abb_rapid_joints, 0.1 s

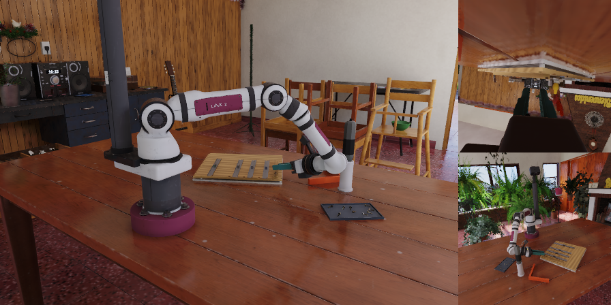R joints 39 77 64 25 111 -1, 447 -87 56, 24 92 -30, -97 25 0, 16. Camera -596 -710 457, 75 60 -28, 63 -78 -1
MoveAbsJ [38.7,77.2,63.9,24.9,110.7,-0.9], vmax, fine, tool0;
g_MoveTo 16.2;

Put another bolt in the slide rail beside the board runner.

MoveAbsJ [40.1,74.7,58.6,14.6,112.3,1.9], vmax, fine, tool0;
